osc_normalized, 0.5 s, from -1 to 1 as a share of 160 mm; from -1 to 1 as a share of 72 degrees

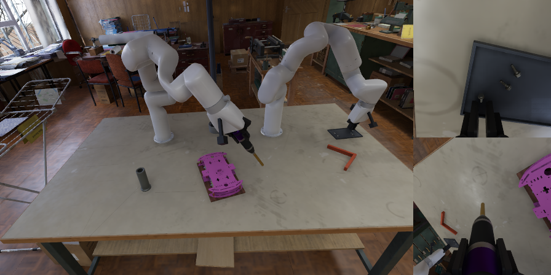R 518 88 292, -9 51 -86, -37 -82 -45, 31. L 97 775 35, -19 -6 -98, 29 -96 0, 8. Camera 1165 10 724, -83 -6 -55, -2 100 -8

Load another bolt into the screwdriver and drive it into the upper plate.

[0.000, 0.000, 0.000, 0.000, 0.000, 0.000, 1.00, 0.009, -0.004, -0.051, -0.003, 0.004, -0.007, 0.80]
